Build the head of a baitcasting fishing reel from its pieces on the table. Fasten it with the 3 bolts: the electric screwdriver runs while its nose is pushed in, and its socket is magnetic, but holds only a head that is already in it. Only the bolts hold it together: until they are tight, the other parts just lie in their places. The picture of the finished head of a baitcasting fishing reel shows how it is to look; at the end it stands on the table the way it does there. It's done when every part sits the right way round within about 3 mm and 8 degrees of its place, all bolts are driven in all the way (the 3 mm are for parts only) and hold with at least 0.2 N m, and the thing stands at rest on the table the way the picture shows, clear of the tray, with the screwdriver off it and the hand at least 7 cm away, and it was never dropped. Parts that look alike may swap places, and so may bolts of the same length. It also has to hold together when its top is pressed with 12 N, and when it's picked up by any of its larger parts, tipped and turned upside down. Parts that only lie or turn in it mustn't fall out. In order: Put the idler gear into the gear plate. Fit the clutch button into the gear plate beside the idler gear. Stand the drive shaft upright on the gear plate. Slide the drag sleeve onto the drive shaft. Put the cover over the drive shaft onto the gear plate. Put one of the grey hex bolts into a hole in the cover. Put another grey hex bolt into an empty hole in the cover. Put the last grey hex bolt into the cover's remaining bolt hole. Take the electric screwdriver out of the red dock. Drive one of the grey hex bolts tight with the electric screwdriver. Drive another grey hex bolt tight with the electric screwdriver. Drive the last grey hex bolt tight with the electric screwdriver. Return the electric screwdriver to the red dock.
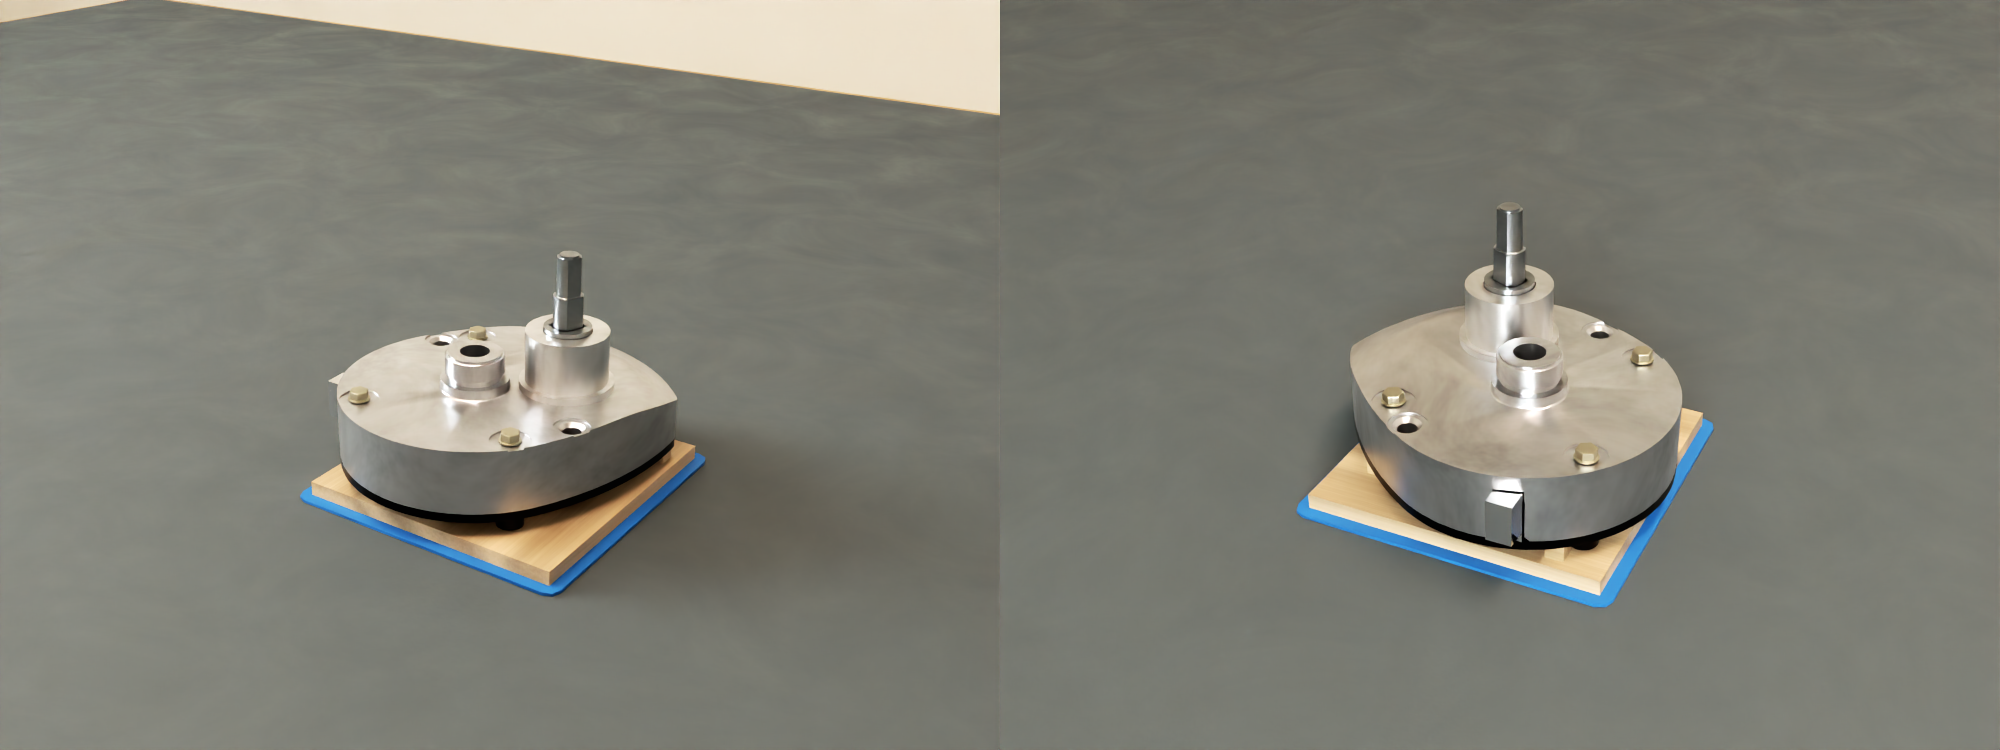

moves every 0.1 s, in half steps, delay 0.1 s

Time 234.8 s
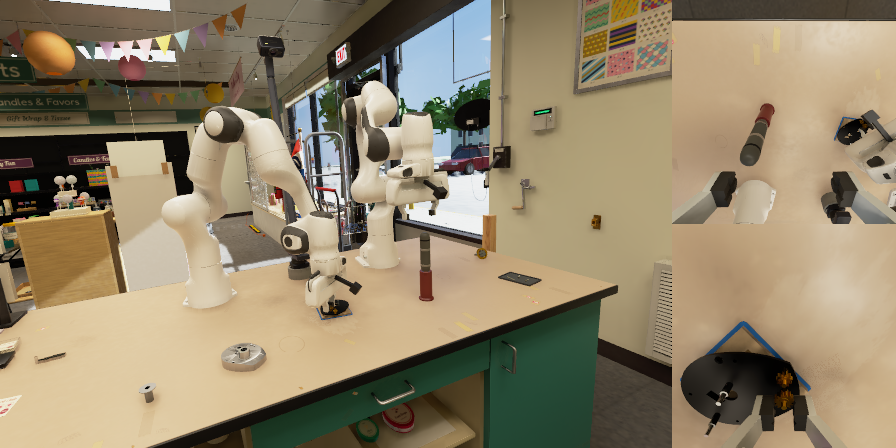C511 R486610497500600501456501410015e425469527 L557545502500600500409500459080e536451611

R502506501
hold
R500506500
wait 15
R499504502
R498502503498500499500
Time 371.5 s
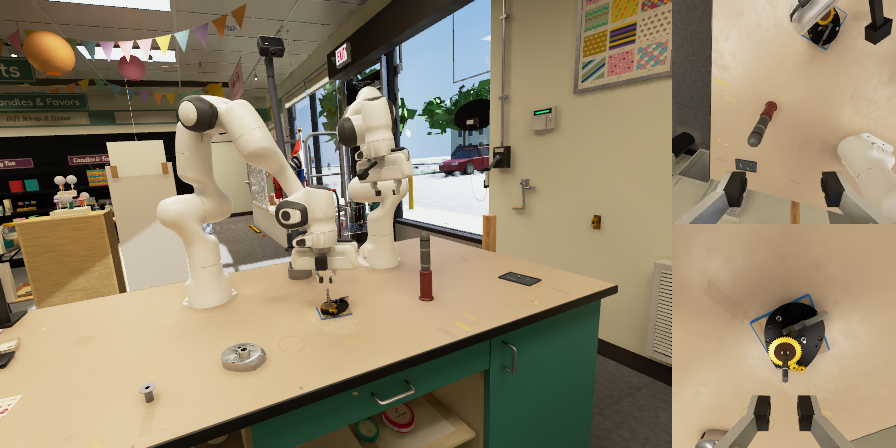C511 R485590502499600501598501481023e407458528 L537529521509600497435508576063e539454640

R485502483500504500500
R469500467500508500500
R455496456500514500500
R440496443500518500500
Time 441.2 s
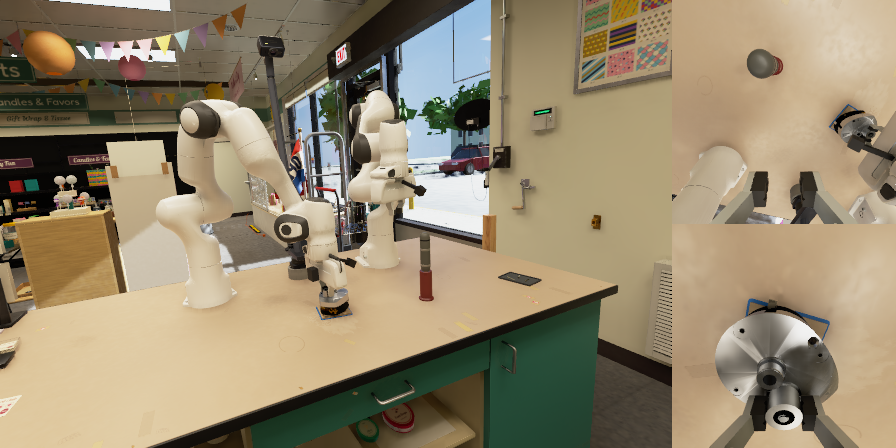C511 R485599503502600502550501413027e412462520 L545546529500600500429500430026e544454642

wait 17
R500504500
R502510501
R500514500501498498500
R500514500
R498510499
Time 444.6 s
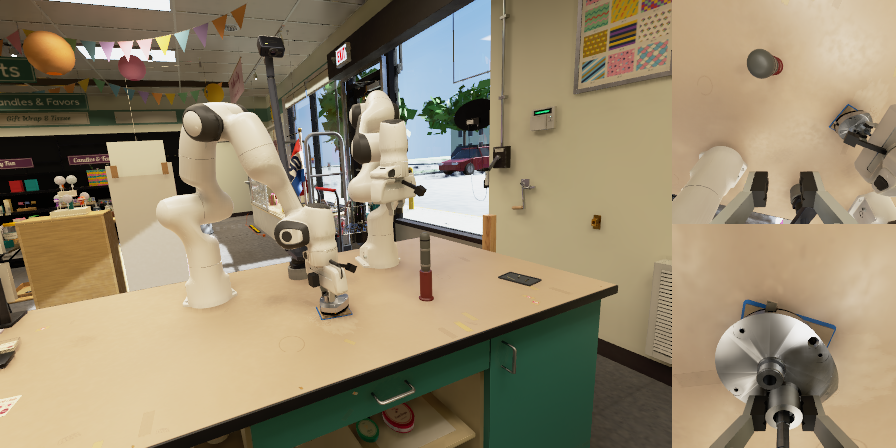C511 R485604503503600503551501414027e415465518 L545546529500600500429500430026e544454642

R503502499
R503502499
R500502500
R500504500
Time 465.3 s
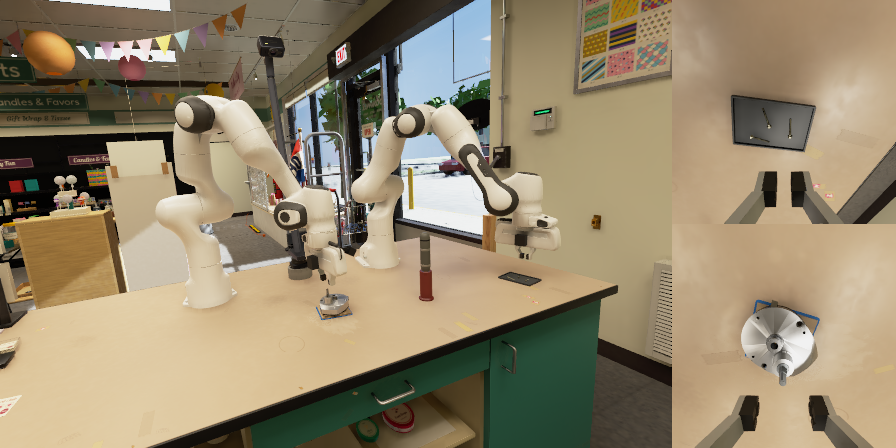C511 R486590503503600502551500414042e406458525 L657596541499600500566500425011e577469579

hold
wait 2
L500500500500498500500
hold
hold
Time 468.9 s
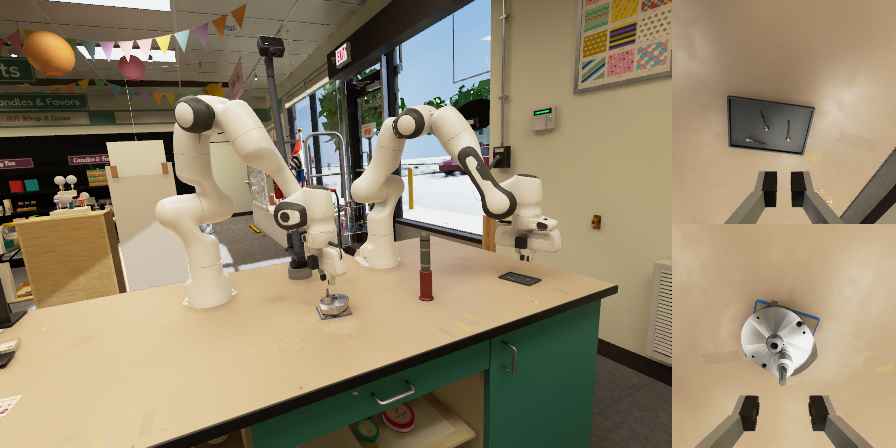C511 R486590503503600502551500414042e406458525 L657597540503600503566500425011e576470576

L489550483521502476500
L497548491514502483500
L504538498
L504526501502500497500
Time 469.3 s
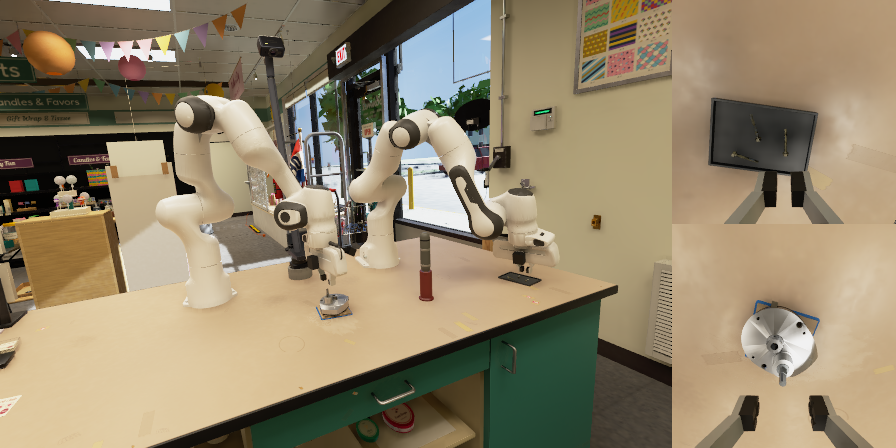C511 R486590503503600502551500414042e406458525 L655607537518597516566500425011e571478564

L503512502
hold
R500500500
hold
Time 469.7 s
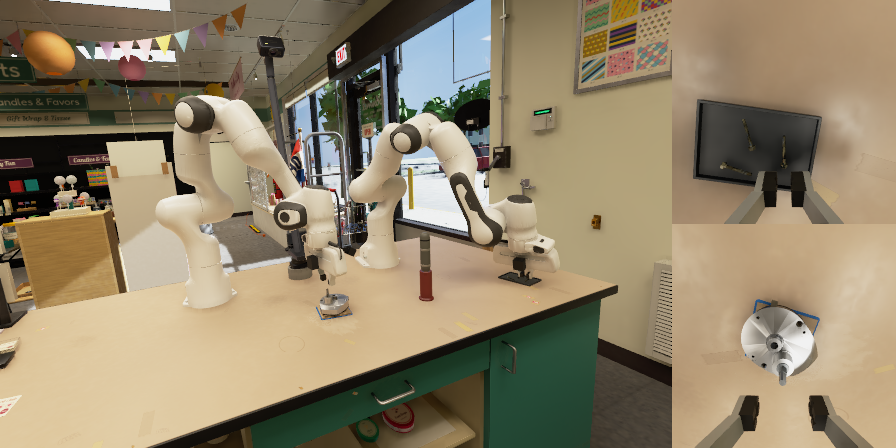C511 R486590503503600502551500414042e406458525 L656610537519597517566500425011e572481562

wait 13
L500504500500502500500
L503508499500504500500
L503510502500504500500
L502508501500504500500
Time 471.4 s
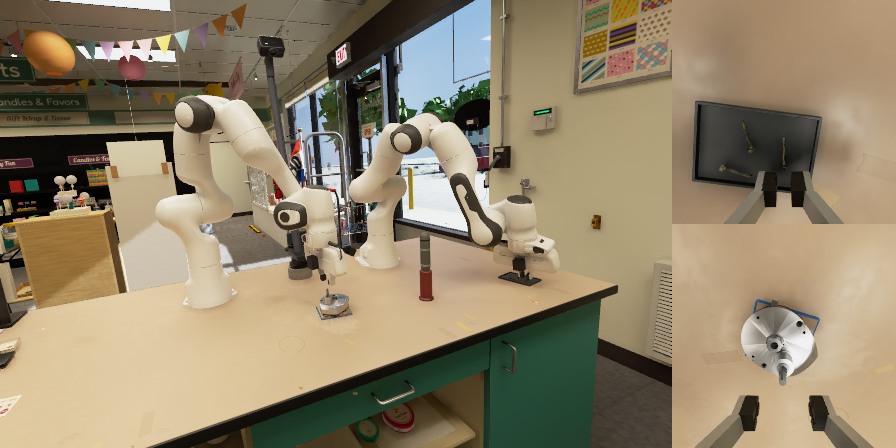C511 R486590503503600502551500414042e406458525 L656611537520597517565500424011e573481561

L501508503
L502506501
L502506501
L500506500
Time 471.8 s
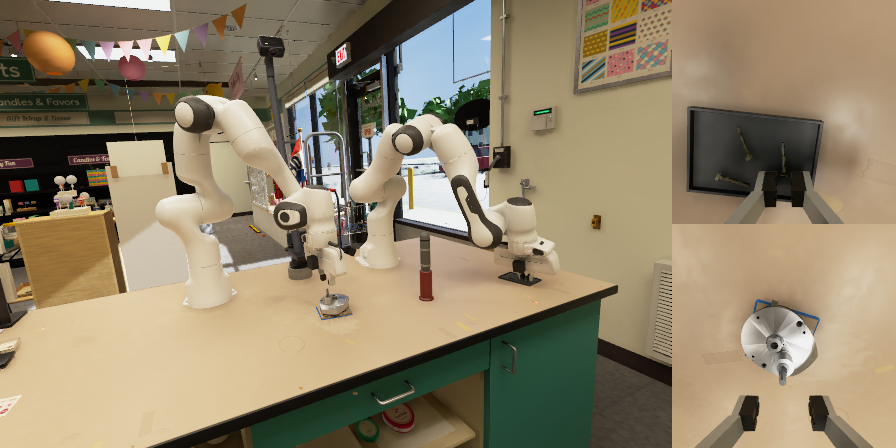C511 R486590503503600502551500414042e406458525 L657613537520597517564500423011e574482561

L500506500
L502504501
hold
hold
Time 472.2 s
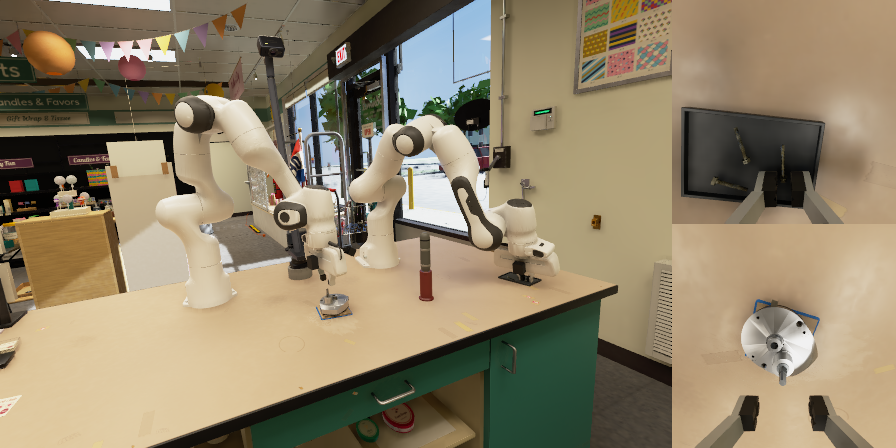C511 R486590503503600502551500414042e406458525 L657614538520597517564500423011e574483561

L500500500500500500489
hold
hold
hold
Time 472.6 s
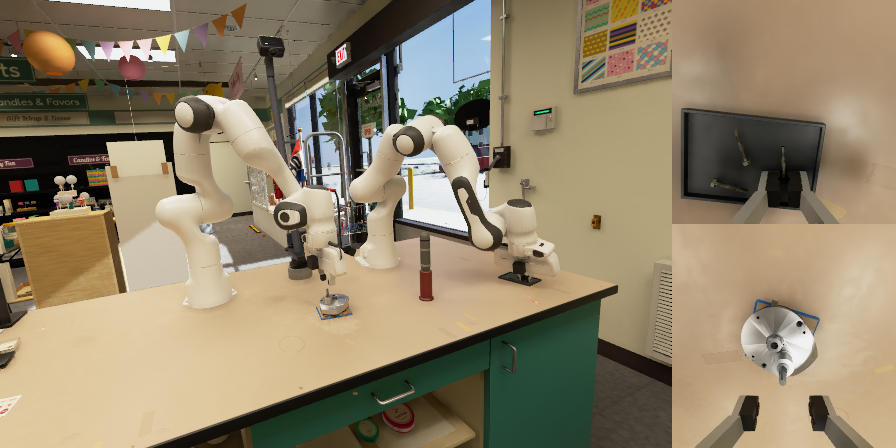C511 R486590503503600502551500414042e406458525 L657614538520597517564500423006e574483561

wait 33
R500498500 L500496500
R498490499 L500486500
R494478498 L498474499
R491462496 L497456498
R486448496 L494442494501502503500
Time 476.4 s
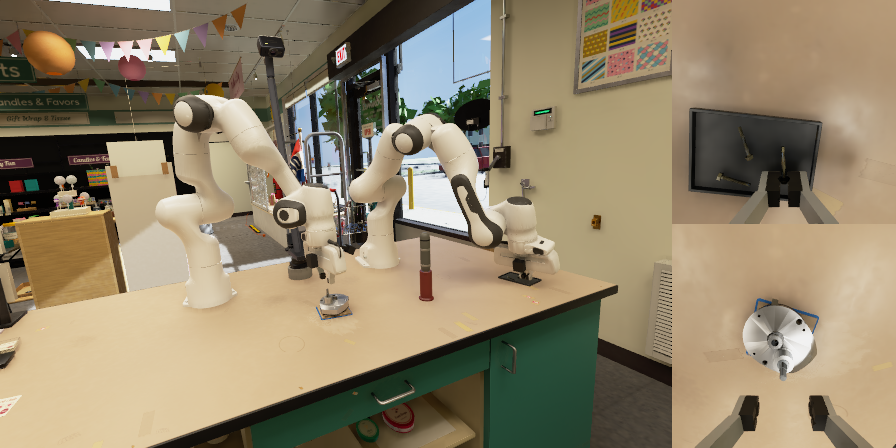C511 R485588503503600502551500414042e404457527 L657611538520597516564500423006e573481562

R480430494 L491436482501504506500
R476418493 L480446465501506510500
R478414493 L467462444502510516500
R479414491 L456476429501514520500
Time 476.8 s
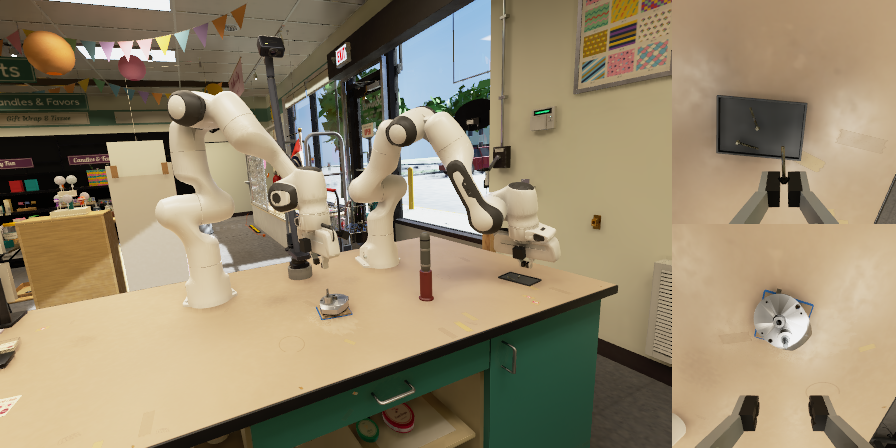C511 R481572501503600502551500414042e391452543 L653598532516597516561503421006e568473567

R476414489 L445488417502516523500
R476416489 L439492411501518524500
R481424489 L436494412501518527500
R486438493 L436494416499518526500
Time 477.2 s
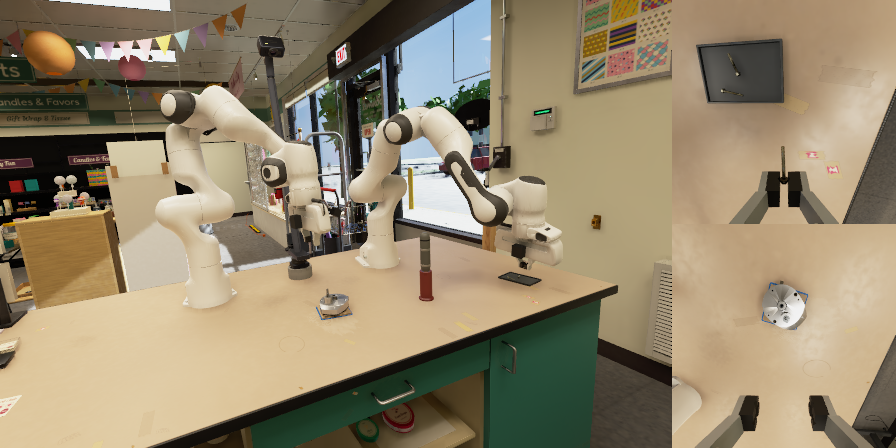C511 R476554499504600502551500414042e381451555 L641595515501599517549514414006e567475565

R491458496 L433496424501518524500
R494476498 L430498432501516524500
R497490501 L428496435501516524500
L426496438499516526500
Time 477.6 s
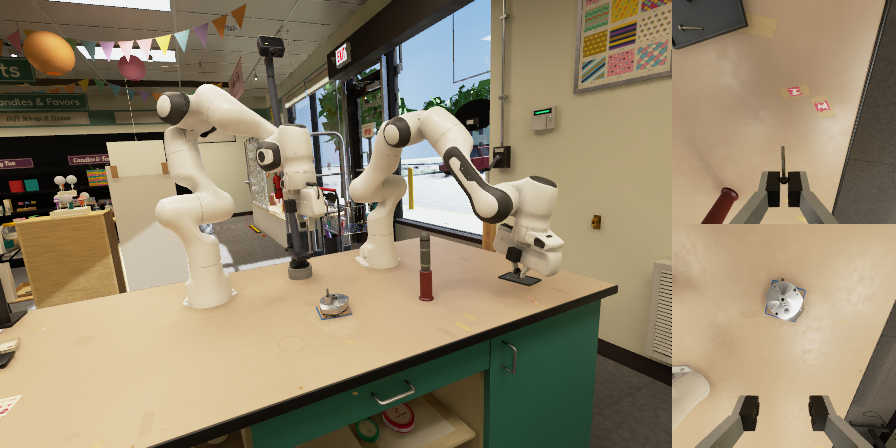C511 R474546499503600502551500414042e378451557 L629594500487598518535522409006e567477563

R500500500 L421494442499518526500
L419496448501518524500
L415496455502516526500
L412496458502516526500
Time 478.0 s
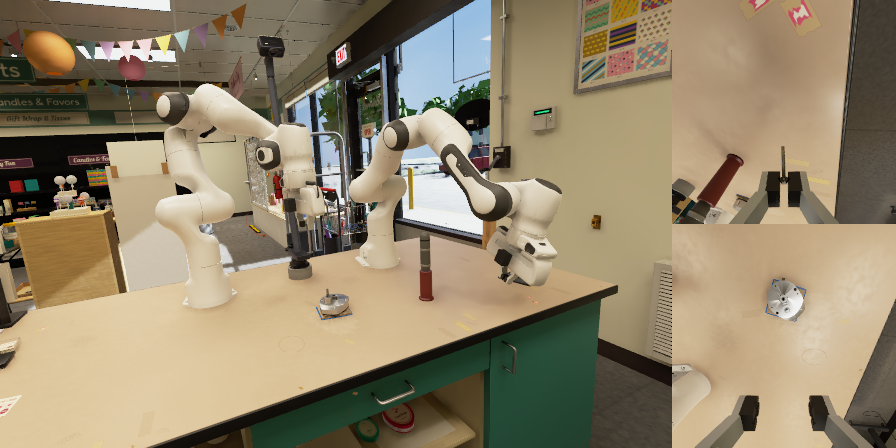C511 R474546499503600502551500414042e378451558 L612593488473594521519527405006e567481559

L409494460501516524500
L405494463501518524500
L400492469502518526500
L399494475502516526500
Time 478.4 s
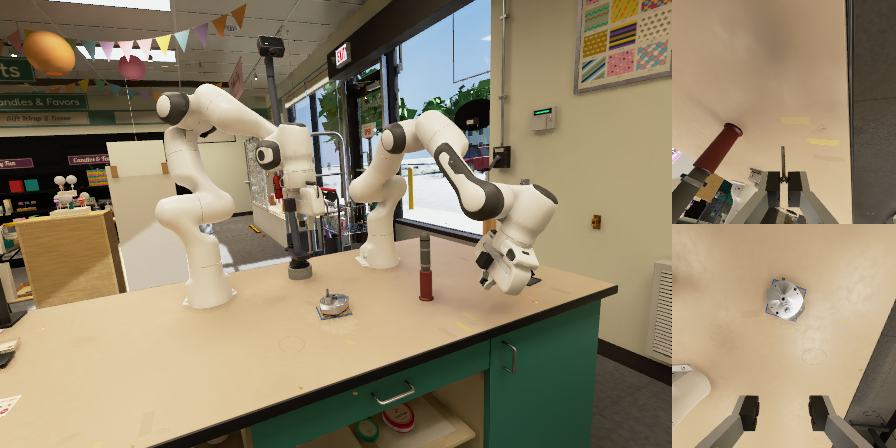C511 R474546499503600502551500414042e378451558 L590592478458586528499530405006e565485555

L397492482501516524500
L397494489502516526500
L400492495502518526500
L401492501502518526500
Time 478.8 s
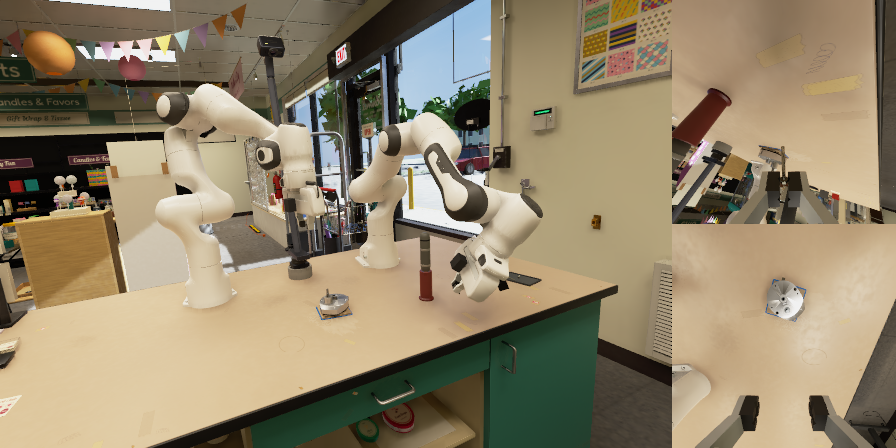C511 R474546499503600502551500414042e378451558 L568590475447577535481529406006e562487553

L401494508501516524500
L398496516502516526500
L400496524502518526500
L400496527502518526500
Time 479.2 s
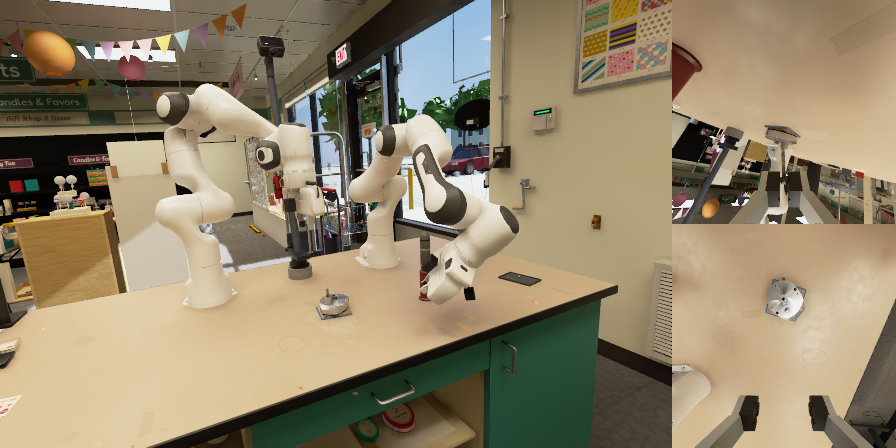C511 R474546499503600502551500414042e378451558 L546589477439566543464525410006e559487551

L402492531502518526500
L403490534502516526500
L404492539502516526500
L407494546502518526500
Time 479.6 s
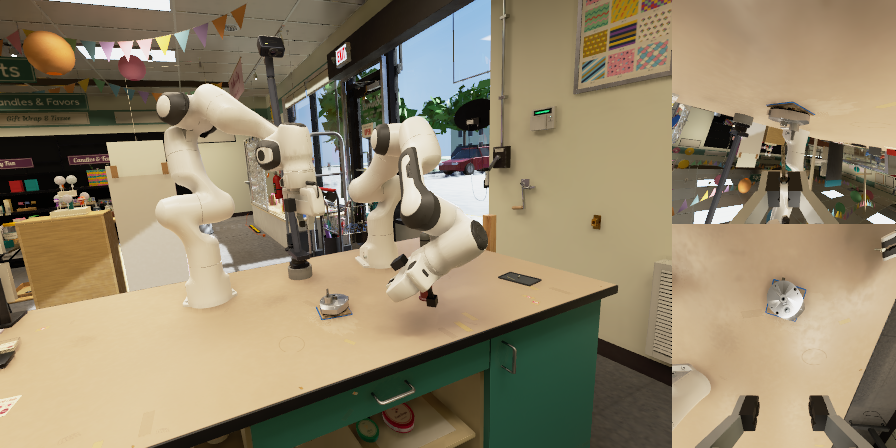C511 R474546499503600502551500414042e378451558 L528587483434555551450519415006e557487551

L410494555502520526500
L418494558501518524500
L424502555502516523500
L437512547501514520500
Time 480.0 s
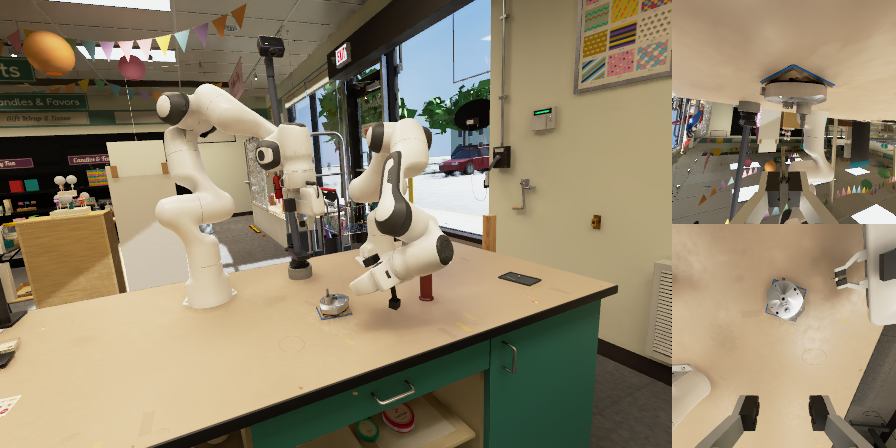C511 R474546499503600502551500414042e378451558 L506586495433541562435507425006e553485551

L455526535502510516500
L474534521502506511500
L489540512
L498536506
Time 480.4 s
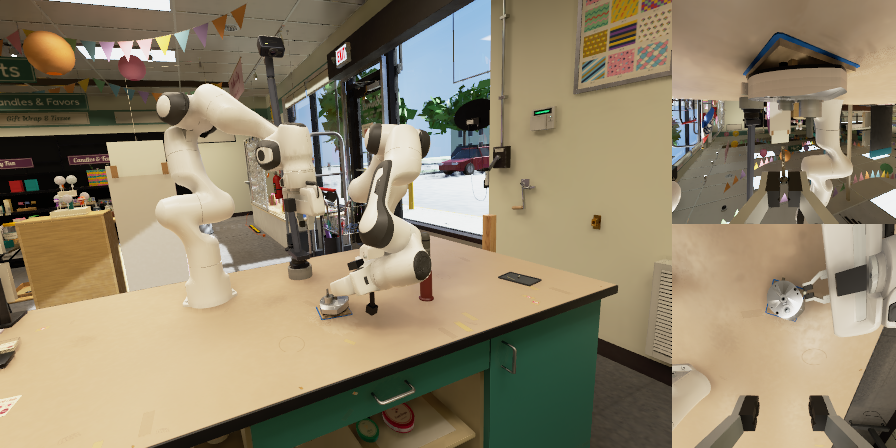C511 R474546499503600502551500414042e378451558 L498592502434533567429501429006e552490548

L502528501
L500520500
hold
hold
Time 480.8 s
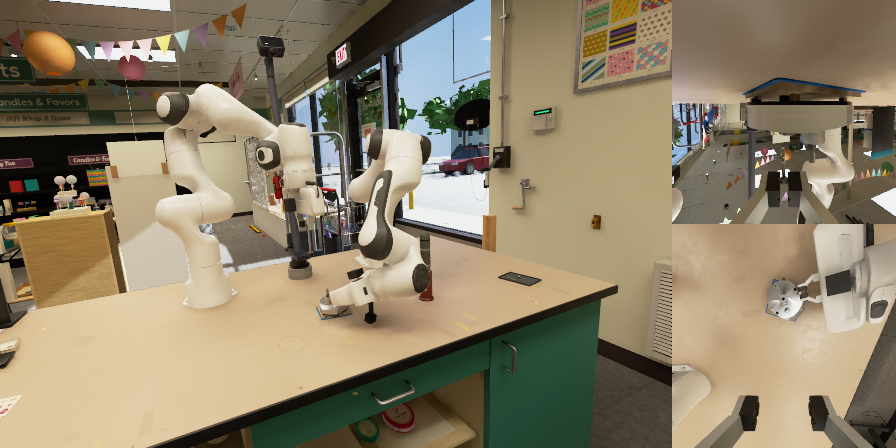C511 R474546499503600502551500414042e378451558 L498597502433533567429501429006e552493546

hold
hold
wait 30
L499506502498500503500
L499510502496500507500
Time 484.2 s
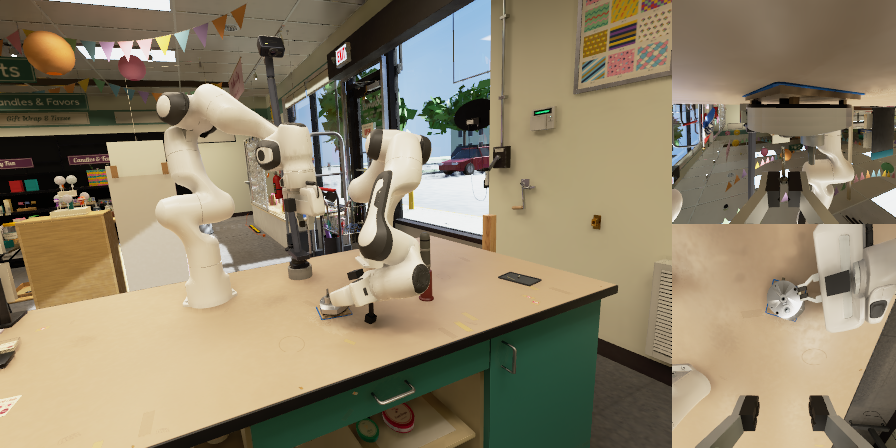C511 R474546499503600502551500414042e378451558 L498597502433533567429500429006e552493546

L499514502497500505500
L499512502
L499510502
L500506500
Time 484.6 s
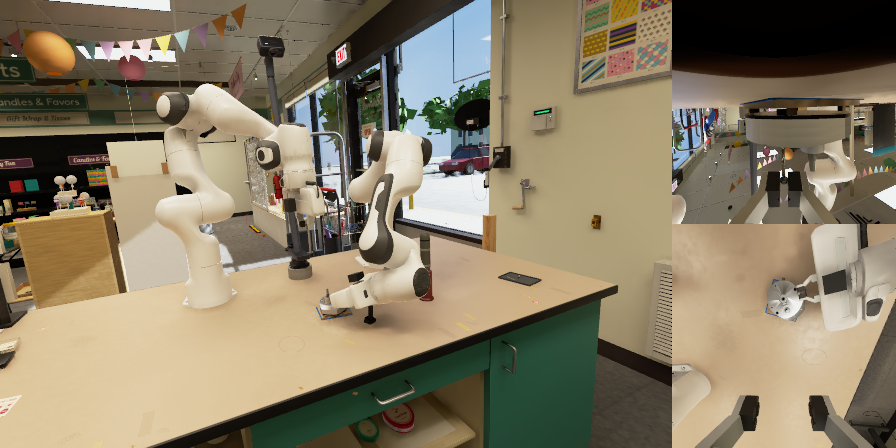C511 R474546499503600502551500414042e378451558 L497600503433532566429497429006e552494546

L499506497
L498508499
L500510500498500499500
L502510501
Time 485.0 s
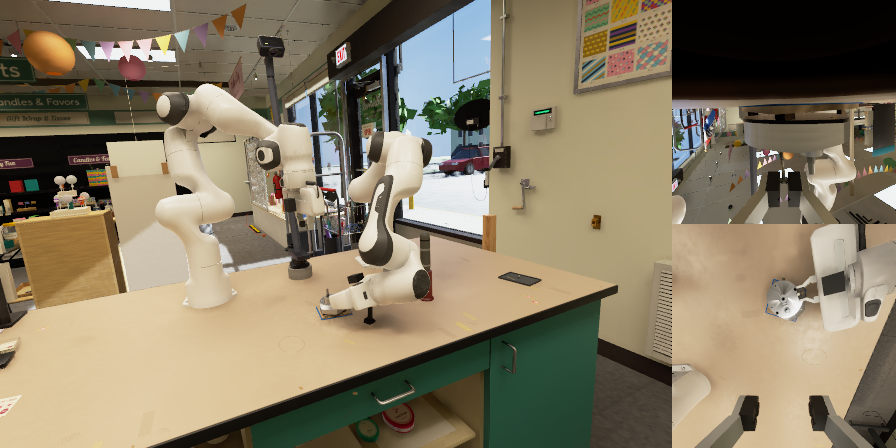C511 R474546499503600502551500414042e378451558 L497600502432532566429497429006e552495545

hold
L502508501
hold
hold
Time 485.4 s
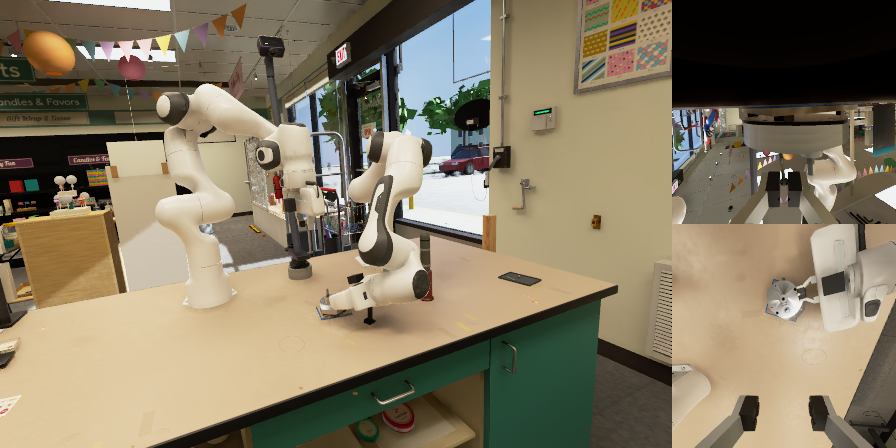C511 R474546499503600502551500414042e378451558 L497601502432532566429497429006e552495545

hold
hold
L503504502
L503502502
hold
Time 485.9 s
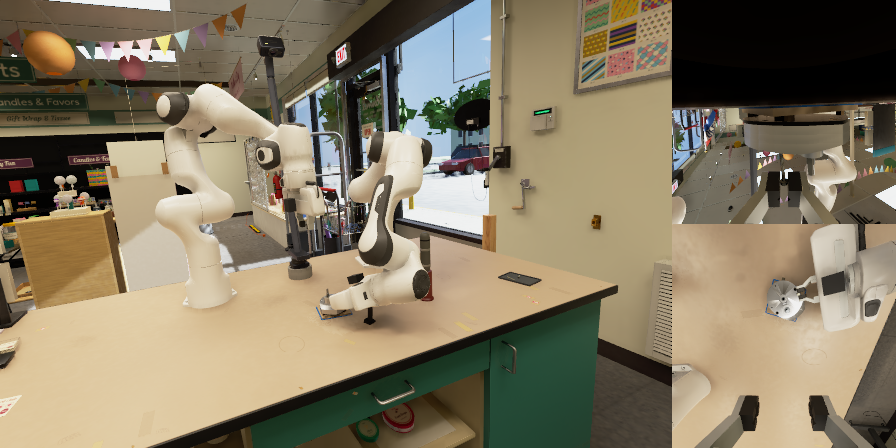C511 R474546499503600502551500414042e378451558 L497601502432533566429497429006e552495545

L503502499
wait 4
L502504501
hold
hold
L502502501
L501502503
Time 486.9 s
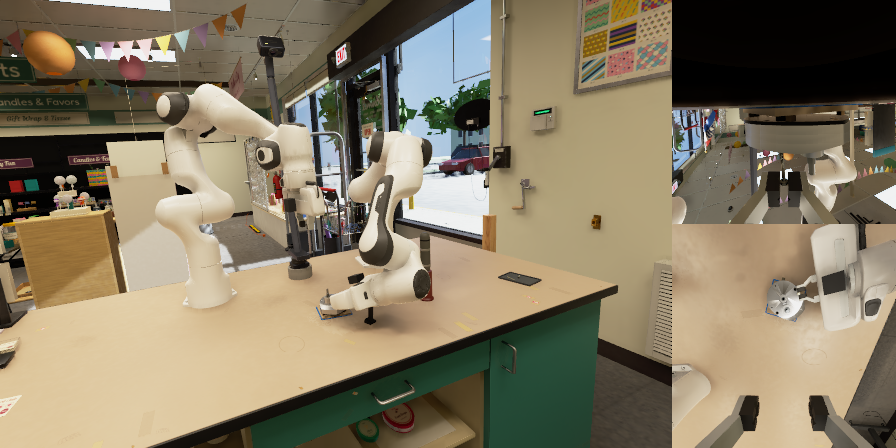C511 R474546499503600502551500414042e378451558 L497601502432533566429497429006e552495545

L499502502
L497502501
hold
L499504502
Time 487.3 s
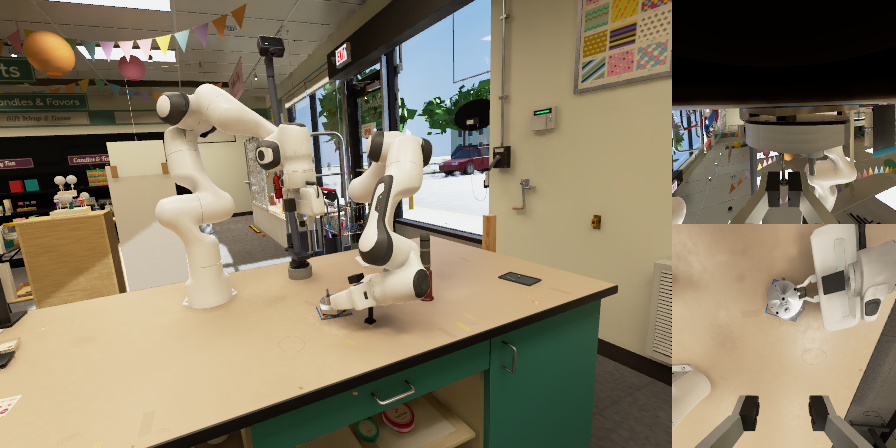C511 R474546499503600502551500414042e378451558 L497601503433533566429497429006e552495545

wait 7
L499502502
hold
L502502501
hold
L504502501
L503502502
hold
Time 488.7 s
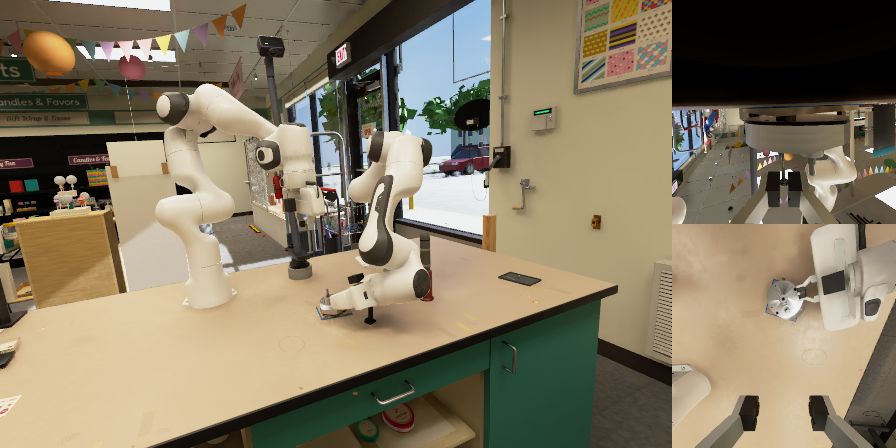C511 R474546499503600502551500414042e378451558 L498601503433533566429497429006e552495545

L499502502
hold
L497502501
L496502499
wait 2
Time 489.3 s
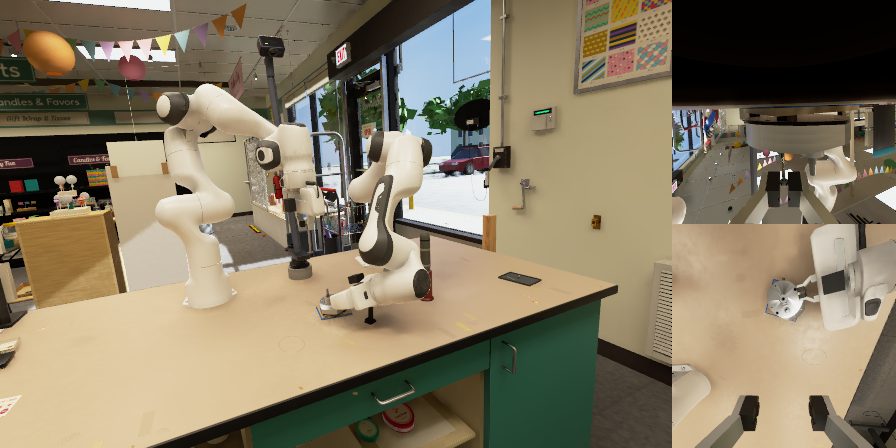C511 R474546499503600502551500414042e378451558 L497601503433533566429497429006e552495545

L498504499
hold
L501504498
L504504501
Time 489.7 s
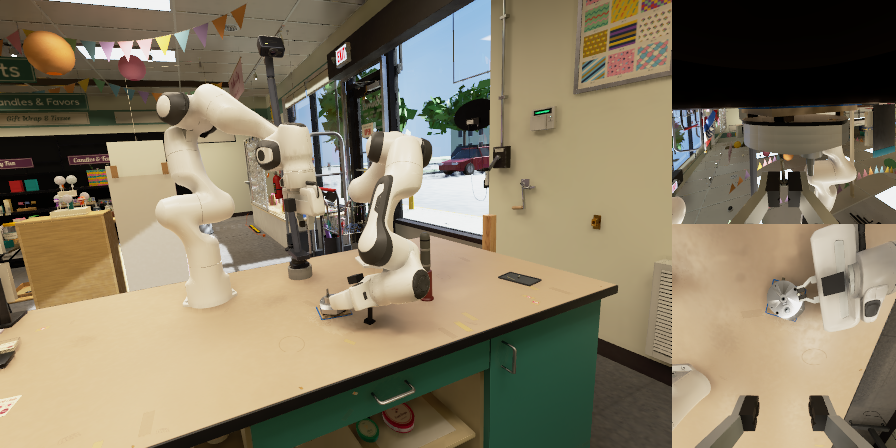C511 R474546499503600502551500414042e378451558 L497601502433533566429497429006e552495545

hold
L504504501
hold
L503504502
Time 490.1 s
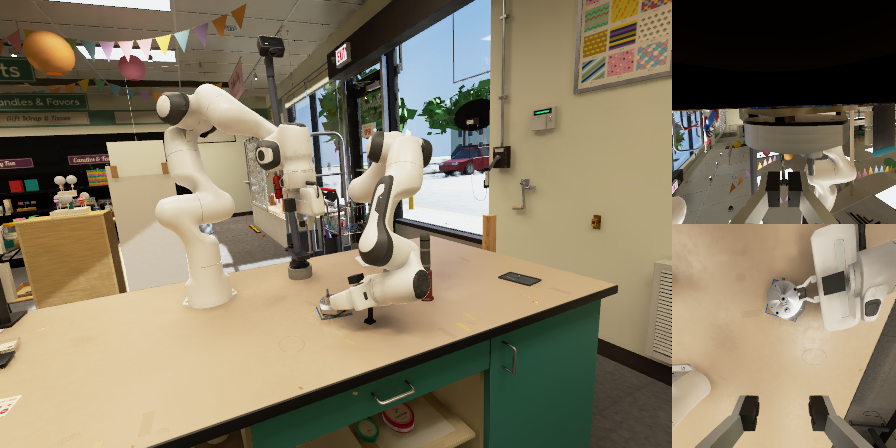C511 R474546499503600502551500414042e378451558 L497601502432532566429497429006e552495545

L501506503
hold
hold
hold
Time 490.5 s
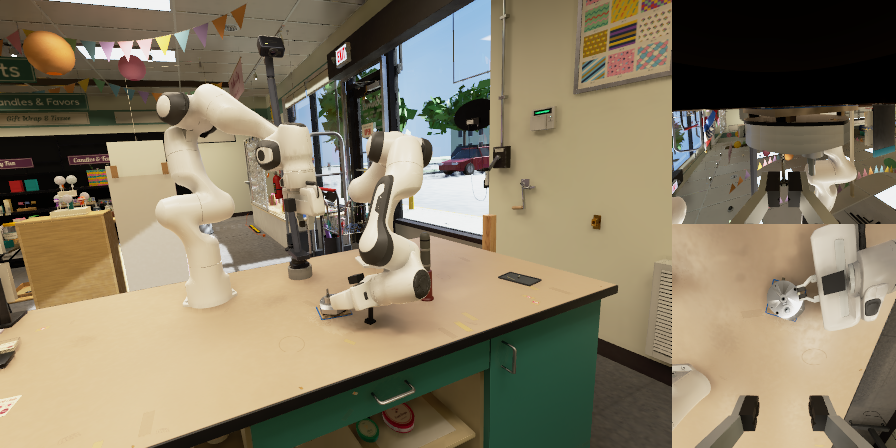C511 R474546499503600502551500414042e378451558 L497601502432533566429497429006e552495545

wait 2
L499502502
L499496502
L500490500
L501484498
L501486498
